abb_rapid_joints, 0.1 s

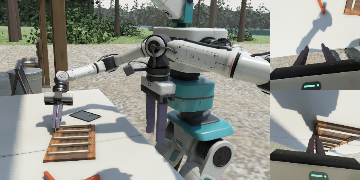R joints 57 40 -64 67 107 -58 -71, 594 -155 795, 19 68 -70, -97 22 -5, 6. L joints 79 78 -68 127 95 -100 49, 340 330 938, 0 0 -100, 0 -100 0, 56. Torso joints 329. Base. Camera 656 948 1257, -36 -90 -26, -93 37 2
T_ROB_R: MoveAbsJ [56.7,40.1,-64.2,66.7,106.5,-58.5,-70.5], vmax, fine, tool0;
T_ROB_R: g_MoveTo 5.9;
T_ROB_L: MoveAbsJ [78.5,78.0,-68.2,127.0,94.7,-99.9,49.1], vmax, fine, tool0;
T_ROB_L: g_MoveTo 55.8;
Set_torso [328.6];
Set_base [0.0,0.0,0.0];

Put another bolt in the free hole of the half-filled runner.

T_ROB_R: MoveAbsJ [56.5,40.0,-64.2,66.5,106.5,-58.4,-70.8], vmax, fine, tool0;
T_ROB_R: g_MoveTo 0.0;
